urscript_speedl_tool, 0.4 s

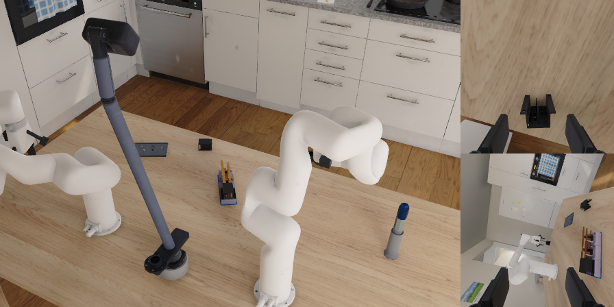R 241 970 1357, -89 0 46, 12 97 23, 70. L -789 1137 1510, 1 100 0, -13 0 -99, 70. Camera 1240, 0 60 80, 100 0 0

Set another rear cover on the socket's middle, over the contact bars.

speedl(in_tool([0.000, 0.000, 0.000, 0.00, 0.00, 0.00]), a=5) # right
rq_move(55) # right
speedl(in_tool([-0.002, 0.002, 0.077, 0.00, 0.00, -0.10]), a=5) # left
rq_move(55) # left
